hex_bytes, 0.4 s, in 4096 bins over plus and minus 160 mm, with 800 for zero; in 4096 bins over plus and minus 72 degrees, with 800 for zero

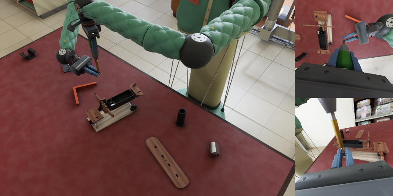R -257 901 980, 86 15 -48, -48 -1 -88, 12. L -249 729 977, 0 100 0, -44 0 90, 33. Camera 1057, 0 74 67, 100 0 0

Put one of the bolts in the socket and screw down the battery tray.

7E47DF6E88027ED7F3E4D7C37A7818807810855D1F
